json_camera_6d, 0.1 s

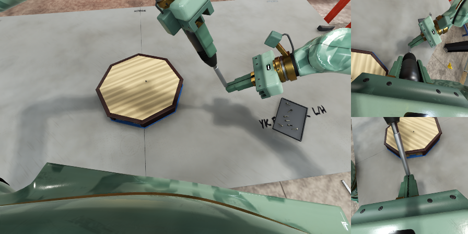R 167 -90 442, -72 20 67, 14 -90 42, 2. L 66 -158 333, 57 43 70, 43 58 -70, 36. Base. Camera 489, 0 -43 -90
{"right": {"position": [0.167, -0.090, 0.442], "rotation": [-0.683, -0.394, -0.615, 0.137, -0.896, 0.423], "gripper": 0.002}, "left": {"position": [0.066, -0.158, 0.333], "rotation": [0.701, -0.698, -0.145, 0.429, 0.576, -0.696], "gripper": 0.036}, "base": [0.000, 0.000, 0.000]}

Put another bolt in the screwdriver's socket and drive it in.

{"right": {"position": [0.167, -0.090, 0.442], "rotation": [-0.683, -0.394, -0.615, 0.136, -0.896, 0.423], "gripper": 0.000}, "left": {"position": [0.066, -0.159, 0.332], "rotation": [0.701, -0.698, -0.145, 0.429, 0.576, -0.696], "gripper": 0.014}, "base": [0.000, 0.000, 0.000]}
